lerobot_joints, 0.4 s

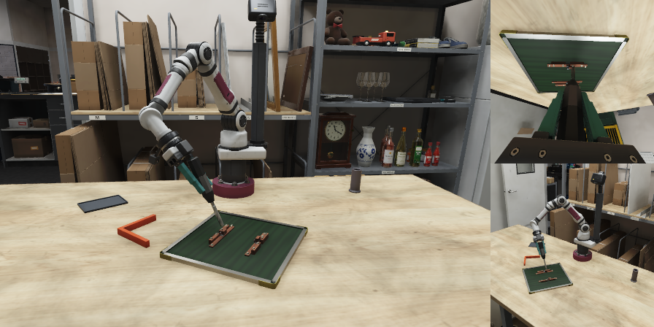R joints 41 35 103 22 77 -145, 372 -120 911, 26 60 -76, -85 52 12, 33. Camera 1264 -126 1212, -96 13 -25, 13 99 2
{"j1.pos": 40.7, "j2.pos": 34.5, "j3.pos": 102.6, "j4.pos": 21.8, "j5.pos": 76.7, "j6.pos": -145.3, "grip.pos": 41}

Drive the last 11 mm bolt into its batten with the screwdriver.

{"j1.pos": 29.3, "j2.pos": 20.8, "j3.pos": 113.3, "j4.pos": 18.7, "j5.pos": 62.2, "j6.pos": -126.2, "grip.pos": 2}
